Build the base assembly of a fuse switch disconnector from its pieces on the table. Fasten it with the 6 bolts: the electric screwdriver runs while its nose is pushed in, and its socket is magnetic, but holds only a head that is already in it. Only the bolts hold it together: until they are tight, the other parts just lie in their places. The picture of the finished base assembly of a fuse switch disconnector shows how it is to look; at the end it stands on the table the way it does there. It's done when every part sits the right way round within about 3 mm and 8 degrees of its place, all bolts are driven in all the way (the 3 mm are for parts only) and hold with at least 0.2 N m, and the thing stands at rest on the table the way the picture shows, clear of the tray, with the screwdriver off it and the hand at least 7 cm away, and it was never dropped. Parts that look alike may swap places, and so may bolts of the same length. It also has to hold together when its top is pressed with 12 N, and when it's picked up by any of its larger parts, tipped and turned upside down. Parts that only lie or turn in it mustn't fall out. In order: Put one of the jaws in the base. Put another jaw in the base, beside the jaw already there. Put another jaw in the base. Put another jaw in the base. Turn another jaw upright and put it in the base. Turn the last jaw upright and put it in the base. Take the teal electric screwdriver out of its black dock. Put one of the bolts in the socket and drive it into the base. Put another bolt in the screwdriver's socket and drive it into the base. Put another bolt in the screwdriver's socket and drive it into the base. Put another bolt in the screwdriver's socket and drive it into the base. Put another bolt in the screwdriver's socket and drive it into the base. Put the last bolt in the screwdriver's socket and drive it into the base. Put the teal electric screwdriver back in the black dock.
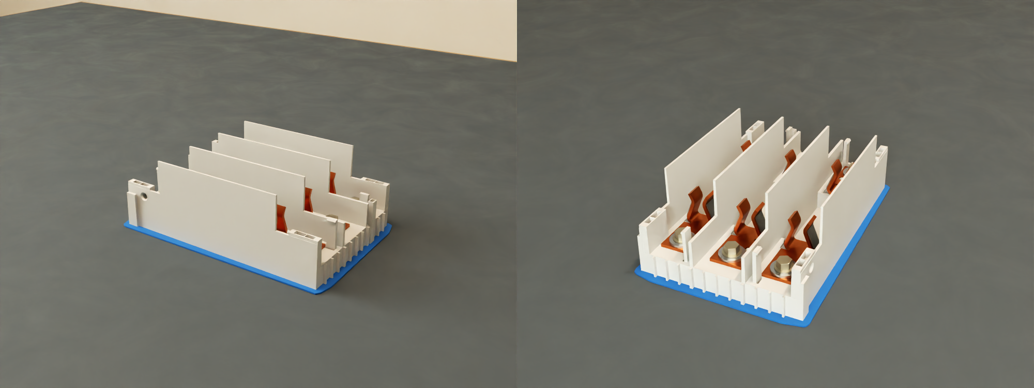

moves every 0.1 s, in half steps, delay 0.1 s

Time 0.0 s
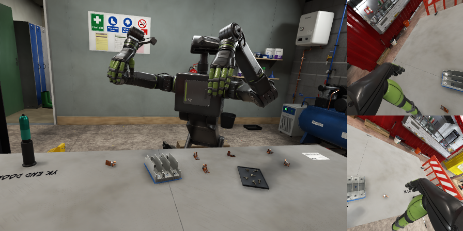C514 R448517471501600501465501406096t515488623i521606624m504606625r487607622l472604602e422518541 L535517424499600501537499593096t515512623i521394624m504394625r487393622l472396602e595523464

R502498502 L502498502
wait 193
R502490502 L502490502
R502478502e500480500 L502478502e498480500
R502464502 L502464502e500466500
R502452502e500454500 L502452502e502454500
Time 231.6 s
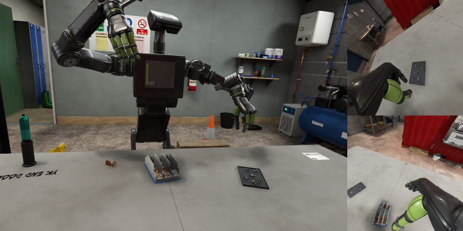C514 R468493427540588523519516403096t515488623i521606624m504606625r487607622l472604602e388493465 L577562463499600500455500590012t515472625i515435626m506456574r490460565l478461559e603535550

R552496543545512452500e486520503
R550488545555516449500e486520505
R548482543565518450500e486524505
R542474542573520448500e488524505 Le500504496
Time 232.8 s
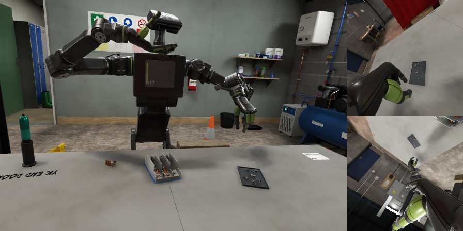C514 R489467438579439494560575529096t515488623i521606624m504606625r487607622l472604602e377509470 L577562463499600500456499590012t515472625i515435626m506456574r490460565l478461559e603535550

R469450443619516453500
R462464434608518456500e481502514
R456482432600518457500
R454498432596520459500
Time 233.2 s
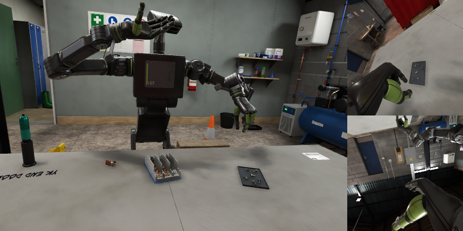C514 R482460424557444440579518558096t515488623i521606624m504606625r487607622l472604602e374509473 L577562463499600500455499590012t515472625i515435626m506456574r490460565l478461559e603534550

R452516435594522462500
R451538441593522466500e483492514
R452556451591522468500
R453574462591524470500
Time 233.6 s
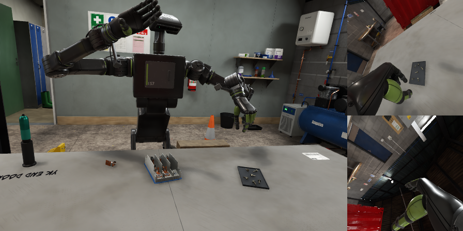C514 R470470408532496406583454531096t515488623i521606624m504606625r487607622l472604602e370508476 L577562463499600500456500590012t515472625i515435626m506456574r490460565l478461559e603535550

R454584474587524474500e485494513
R457592488584526478500
R459594504582526481500
R460596516578526485500
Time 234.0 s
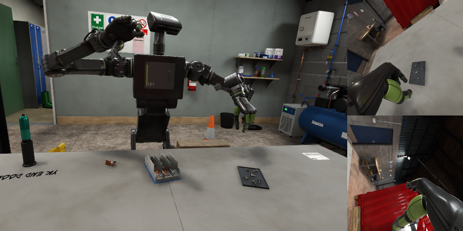C514 R460492405519551416574437478096t515488623i521606624m504606625r487607622l472604602e367507479 L577562463499600500456500590012t515472625i515435626m506456574r490460565l478461559e603535549

R461594529571526488500
R463588537567526492500e489492511
R464580545561526495500
R465572549556524497500
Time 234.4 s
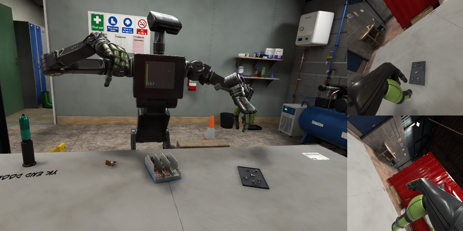C514 R453511412512583445563451440096t515488623i521606624m504606625r487607622l472604602e365507481 L577561463499600500456500590012t515472625i515435626m506456574r490460565l478461559e603535549

R469564551552522499500
R471552552546520502500
R473544550540518504500
R476536546534516505500
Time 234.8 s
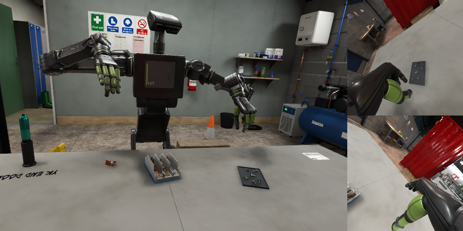C514 R446525424505597477551478417096t515488623i521606624m504606625r487607622l472604602e363506483 L577562463499600500455500590012t515472625i515435626m506456574r490460565l478461559e603535550

R478528540528514505500
R483522535524510504500
R487516527518506504500
R490508519512504503500
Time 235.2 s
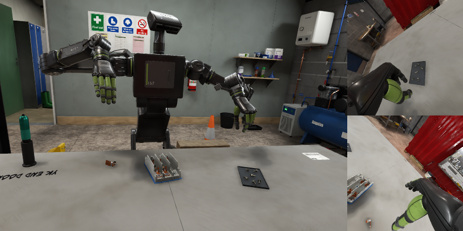C514 R442531433501600497543497410096t515488623i521606624m504606625r487607622l472604602e362506485 L577562463499600500455500590012t515472625i515435626m506456574r490460565l478461559e603535550

R495504512506504503500
R497500506502502500500
hold
hold
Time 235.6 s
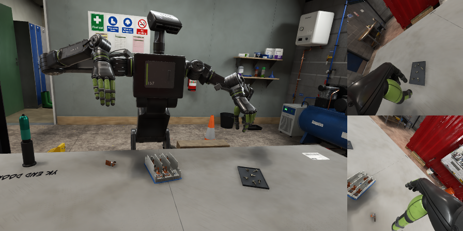C514 R441533435500600501542501409096t515488623i521606624m504606625r487607622l472604602e362506485 L577562463499600500455500590012t515472625i515435626m506456574r490460565l478461559e603535550

hold
hold
hold
hold
hold
hold
hold
hold
hold
hold
hold
R500498502
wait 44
Ri499500500m500487500r500495501
Ri497500500m500461491r500472499l501485506
Ri495500500m501444468r501440477l505454502
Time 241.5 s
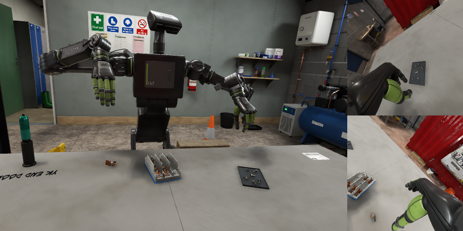C514 R441533435500600501542501409095t515488623i520606624m504590624r487598623l472601604e362506485 L577562463499600500456500590012t515472625i515435626m506456574r490460565l478461559e603535550

Ri495500500m502454454r502441452l507437478
Rm502477460r505466448l506453454
Rm501494479l504481457
Rl500499478
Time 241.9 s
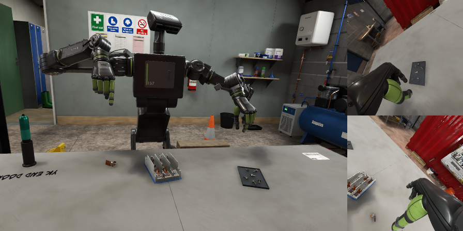C514 R441533435500600501542501409072t515488623i515605624m506544578r490540573l478538573e362506485 L577562463499600500456500590012t515472625i515435626m506456574r490460565l478461559e603535550

Rl501500496
Rm500500499r500500499l501500498
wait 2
R500500504500496500500t500510502i500484502
R499508506500490500500t500512502i500482502
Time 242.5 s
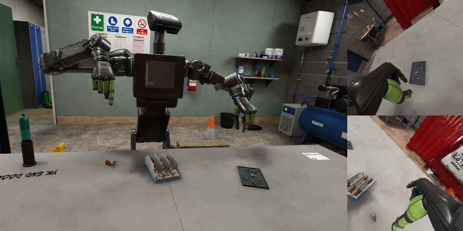C514 R441533435500600501542501409072t515488623i515605624m506544574r490540567l479539560e362506485 L577562463499600500456500590012t515472625i515435626m506456574r490460565l478461559e603535550

R501520508500480500500t500513501i500485501
R505534514500466500500t500510500i500489500
R504548518500454500500t500509500i500489500
R506558523498446500500t500510500i500489500
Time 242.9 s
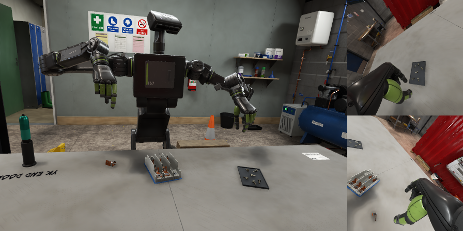C514 R442537436500600501555501417048t515502625i515586626m506544574r490540567l479539560e360508487 L577562463499600500456500590012t515472625i515435626m506456574r490460565l478461559e603535550

R506562525500442500500t500510500i500489500
R506562525502442500500t500509500i500488500e493510511
R506556523502442502500t500509500i500494500
R507546517503442508500t500509500i500494500
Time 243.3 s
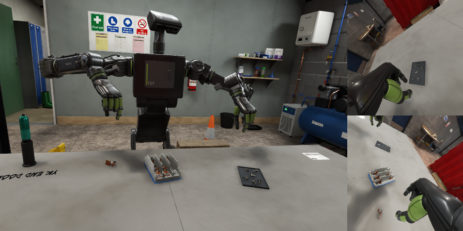C514 R443551441499600501585502447029t515514625i515572626m506544574r490540567l479539560e357511491 L577561463499600500456500590012t515472625i515435626m506456574r490460565l478461559e603534550

R507538513507444513500t500510500
R505528509509444517500t500508498i501489497m500500499r500500499l500501499
R505522509508444519500t501522494i503477492m500500497r500500497l500500498
R505520509508446521500t500502500i500502500m500500501r499500500l500500499
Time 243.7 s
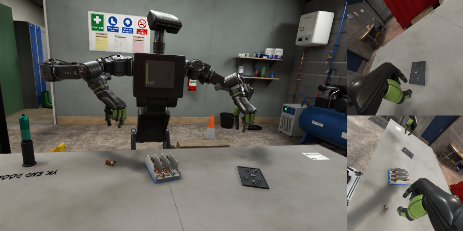C514 R444560444487599504599513492011t515527624i516561624m506544574r490540566l479539560e365515482 L577562463499600500455500590012t515472625i515435626m506456574r490460565l478461559e603534550

R505522509510446523500
R505522509510446521500i498514504m500500502r500500501l500500501e555502451
R505522509508446521500
R505522509508446521500
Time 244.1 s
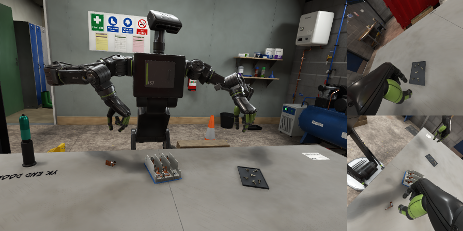C514 R444565446471596502590527533012t515528625i516566625m506544575r490540566l479539559e376516472 L577562463499600500455500590012t515472625i515435626m506456574r490460565l478461559e603535550

R505524509510446521500
R503524508510446521500
R503522510508446521500
R503524510508446521500
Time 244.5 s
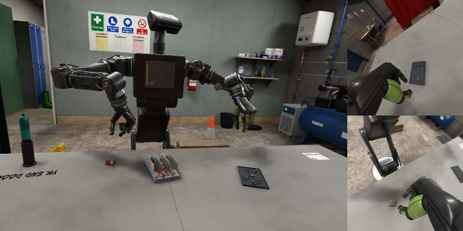C514 R444570447458591495568535564013t515527625i515566625m506544575r490540566l479539560e385518467 L577562463499600500455500590012t515472625i515435626m506456574r490460565l478461559e603534550

R503524510510446521500e557502475
R503524510510446523500e557484475
R503522510508446521500e558466475
R501522512508446521500e560458477
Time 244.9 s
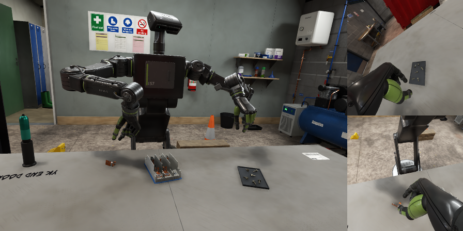C514 R445576448448583480525538589013t515527625i515566625m506544575r490540566l479539560e401516460 L577562463499600500455500590012t515472625i515435626m506456574r490460565l478461559e603535550

R499522512510446521500e562458482
R499524510510446521500e564468486
R501524510508446519500e563478490
R499524514510446519500 Le500508496
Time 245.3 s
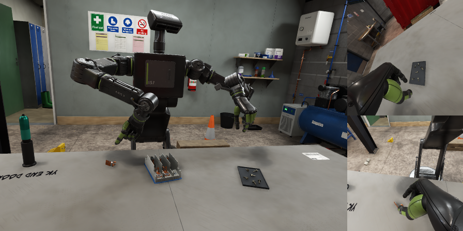C514 R445581449447576463481532593013t515527625i515566625m506544575r490540566l479539560e414509457 L577562463499600500456500590012t515472625i515435626m506456574r490460565l478461559e603533550

R499522512510446521500e551508497
R499524512510446521500 Le498508496
R499520508508448519500
R497526512510448521500
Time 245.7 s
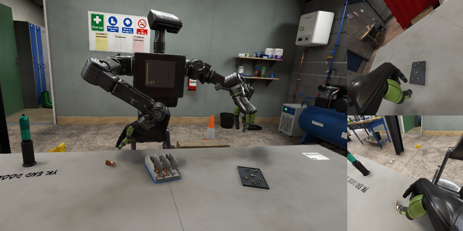C514 R445585450453572450445521581013t515527625i515566625m506544575r490540566l479539560e422510456 L577561463499600499455500590012t515472625i515435626m506456574r490460565l478461559e603534550

R497520510508448521500
R497520510509452517500
R497516508507462515500
R497510506503474510500
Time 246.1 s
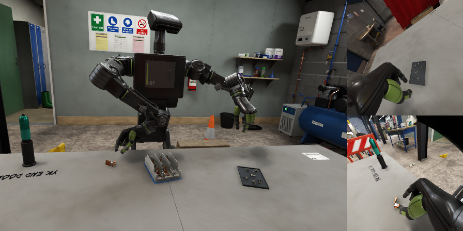C514 R446591452464570438417506555013t515527625i515566625m506544575r490540566l479539560e429514457 L577562463499600500455500590012t515472625i515435626m506456574r490460565l478461559e603534550

R498506504501486506500
R498502502502494502500 L498498502
hold
hold
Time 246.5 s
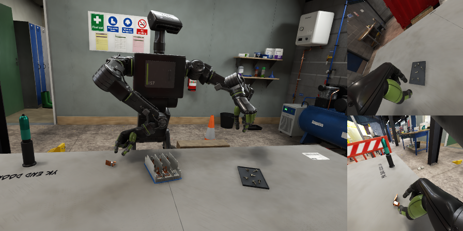C514 R446592452469570435410500543013t515527625i515566625m506544575r490540566l479539560e432515457 L577562463499600500456500590012t515472625i515435626m506456574r490460565l478461559e603535550

hold
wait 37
R496500498
R493504493
R489510489
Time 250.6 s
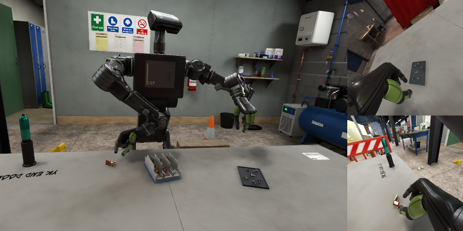C514 R445593451469570436410500544013t515527625i515566625m506544575r490540566l479539560e431515457 L577562463499600500455500590012t515472625i515435626m506456574r490460565l478461559e603534550

R485516487498500498500
R483520484
R486520483
R487518485
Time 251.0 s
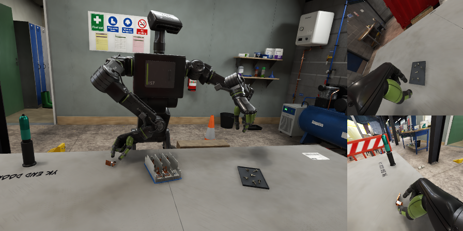C514 R443597448469570435410501544013t515527625i515566625m506544575r490540566l479539560e430516457 L577562463499600500456500590012t515472625i515435626m506456574r490460565l478461559e603534550

R491516489
R495512491
R497506494
R496502498
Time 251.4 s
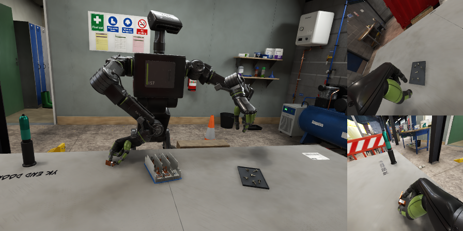C514 R441600445469569435410501544013t515527625i515566625m506544575r490540566l479539560e429518457 L577562463499600500456500590012t515472625i515435626m506456574r490460565l478461559e603534550

hold
hold
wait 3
R498502502
R498504502
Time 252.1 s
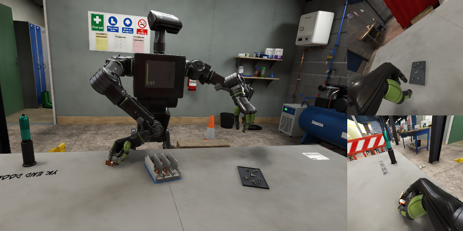C514 R441600445469570435410501544013t515527625i515566625m506544575r490540566l479539560e429518457 L577562463499600500455500590012t515472625i515435626m506456574r490460565l478461559e603534550

R498506502
R498506502
R498506502
R498498502
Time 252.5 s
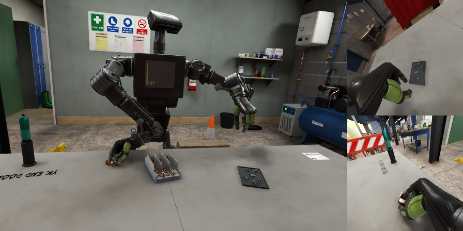C514 R441602445469570435410501544013t516527625i515566625m506544575r490540566l479539560e429520457 L577562463499600500455500590012t515472625i515435626m506456574r490460565l478461559e603534550

R498498500t499500500
hold
hold
R498498502
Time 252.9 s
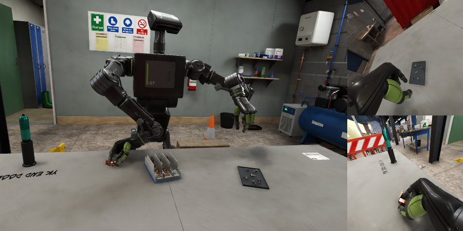C514 R441602445469570435410501544013t516527625i515566625m506544575r490540566l479539560e429520457 L577562463499600500456500590012t515472625i515435626m506456574r490460565l478461559e603535550

hold
Rt499500500
Rt499506500i500495500
hold
Ri500495500
Rt500506500i501495500
Rt500505500i501495500
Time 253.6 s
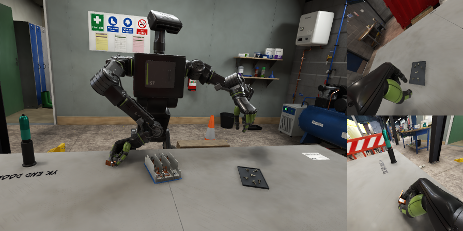C514 R441602445469570435410501544005t515532625i515561625m506544574r490540566l479539560e429519457 L577562463499600500456500590012t515472625i515435626m506456574r490460565l478461559e603534550

Rt500506500i501495500
Rt499506499i500495500
Rt499504499i500497499
Rt500507497i501493497m500500498r500501498l500500498
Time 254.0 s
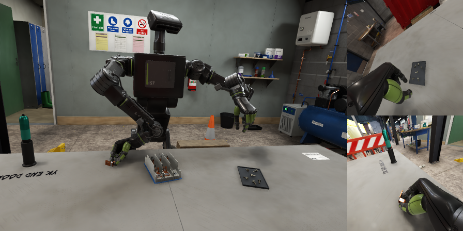C514 R441602445469570435410501544000t516536625i516557626m506544574r490540566l479539560e429519457 L577562463499600500455500590012t515472625i515435626m506456574r490460565l478461559e603534550

Rt500509496i501491496m500500497r500500497l501500497
Rm500500497
Rt500509497m500500497r500500497l501501497
Rt501509498i501492498m500500497r500500497
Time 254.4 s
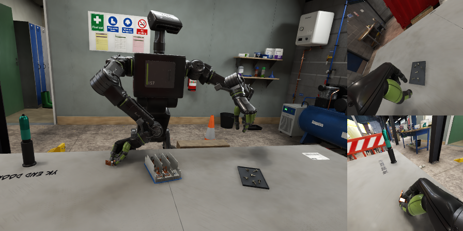C514 R441602445469570435410501544000t515538624i516556625m506544572r490540563l479539557e429520457 L577562463499600500456500590012t515472625i515435626m506456574r490460565l478461559e603534550

Rm500500497l500500498
Rt501508498m500500497r500500497l500500498
Rm500500497l500500498
Rm500500497r500501497l500501498
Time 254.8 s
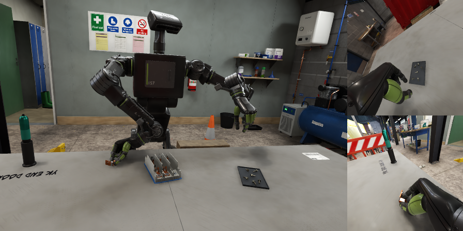C514 R441602445469570435410501544000t515538624i516556626m506544568r491540560l479540554e429519457 L577562463499600500456500590012t515472625i515435626m506456574r490460565l478461559e603534550

Rm500500497l500501498
Rm500500497
R498498500r499501499l500501499
R498492500m500501498r499501499
R498484500l500501499
R498472502r500501499
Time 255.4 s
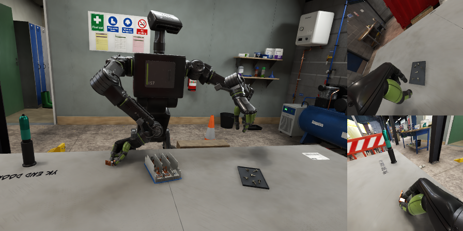C514 R441601445469570435410501544000t515538624i516556626m506544564r490541557l478541551e429519457 L577562463499600500455500590012t515472625i515435626m506456574r490460565l478461559e603534550

R498462502500504498500
R498460500497510490500r500501499
R500466500494518479500
R502480502491528469500
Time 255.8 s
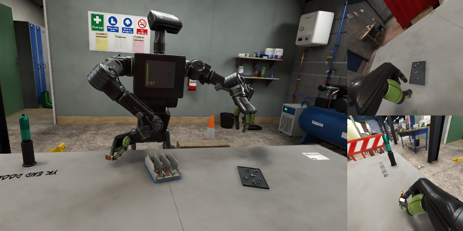C514 R441593445470570436413506548000t515538624i516556626m506545563r490542556l478542551e424513456 L577562463498600500456500590012t515472625i515435626m506456574r490460565l478461559e603534550

R502492500488536461500
R502498500486540457500
R502498500486540455500
R502498500486540455500
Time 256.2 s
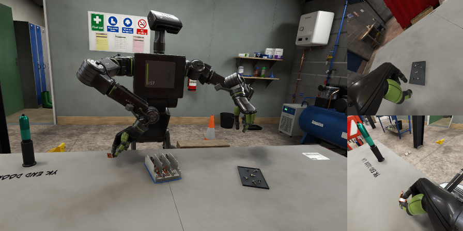C514 R442592445474573437435535567000t515538624i516556626m506545563r490543556l478542551e411511457 L577562463498600500456500590012t515472625i515435626m506456574r490460565l478461559e603534550

R504498498488540455500
R504500500488540455500
R504500502486538455500t502508498
R504498502486538455500e431500526
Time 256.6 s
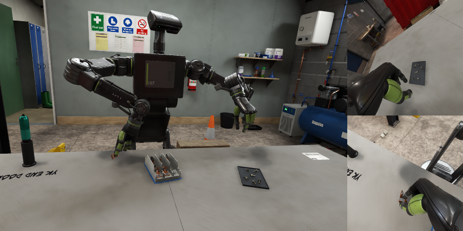C514 R444592445479575437473558577000t515538624i516556626m506545563r490543556l478542551e396511461 L577562463498600500456500590012t515472625i515435626m506456574r490460565l478461559e603534550

R502498502486540455500
R502500500486540455500t501508497
R502502500488538455500
R504500502488538455500
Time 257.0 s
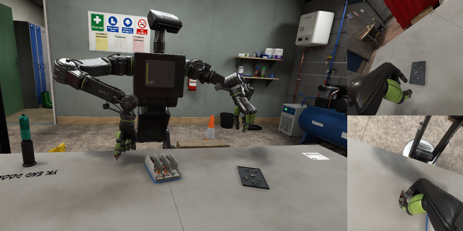C514 R445593445484574435512567573000t516538625i516556626m506545563r490543556l478542551e385512466 L577562463499600500456500590012t515472625i515435626m506456574r490460565l478461559e603534550

R504500502486540455500
R504500502486540455500
R504502502486538457500
R504502504486538455500
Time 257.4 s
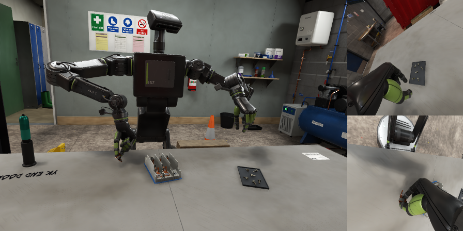C514 R446593445489572432554562557000t516538624i516556626m506545563r490543556l478542551e372516475 L577562463499600500456500590012t515472625i515435626m506456574r490460565l478461559e603534550

R504500502486538455500i502491497
R504500502486540455500
R506500503486540455500
R506500503486540455500
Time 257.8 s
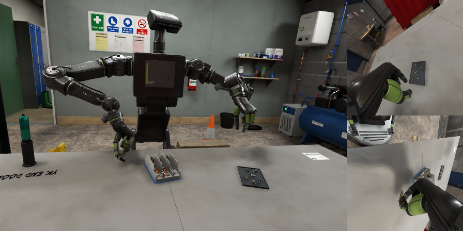C514 R447594445492569428585542530000t516538624i517555626m506545563r490543556l478542551e364522485 L577562463499600500456500590012t515472625i515435626m506456574r490460565l478461559e603534550

R506502503486538457500
R506504503486536459500
R506508501487532465500
R504516500490522475500e504538518
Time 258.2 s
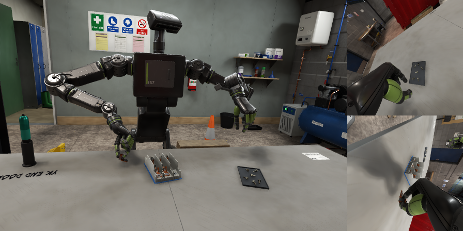C514 R449595445492564423599510497000t516538624i517555626m506545563r490543556l478542551e360534497 L577562463499600500456500590012t515472625i515435626m506456574r490460565l478461559e603534550

R502522500495512486500
R502520500497506494500
R500514502
hold
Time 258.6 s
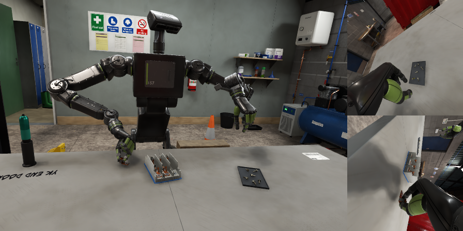C514 R450599445491562422599500488000t516538624i517555626m506545563r490543556l478542551e361538498 L577562463499600500455500590012t515472625i515435626m506456574r490460565l478461559e603534550

hold
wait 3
R500500502
R500504500
R500506500
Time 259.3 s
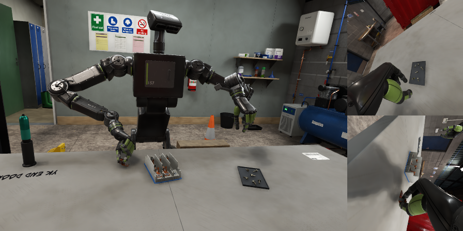C514 R450600445491562422599500488000t516538624i517555626m506545563r490543556l478542551e361538498 L577562463499600500456500590012t515472625i515435626m506456574r490460565l478461559e603534550

R500508502
R500508502t502508498
R500508502
R498506502
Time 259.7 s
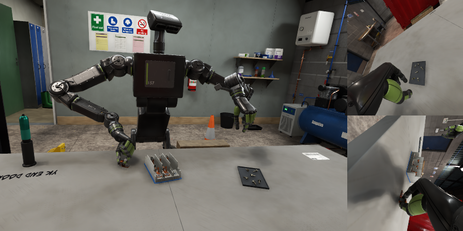C514 R450601445491562422599500488000t516538624i517555626m506545563r490543556l478542551e362540498 L577562463499600500456500590012t515472625i515435626m506456574r490460565l478461559e603534550

R500498502
hold
hold
hold
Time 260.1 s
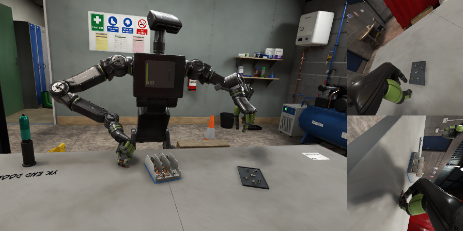C514 R450602445491562422599500488000t517538625i517555625m506545563r490543556l478542551e362540498 L577562463499600500456500590012t515472625i515435626m506456574r490460565l478461559e603534550

hold
hold
hold
Rt500507498i500494497
Rt500502499i500498499
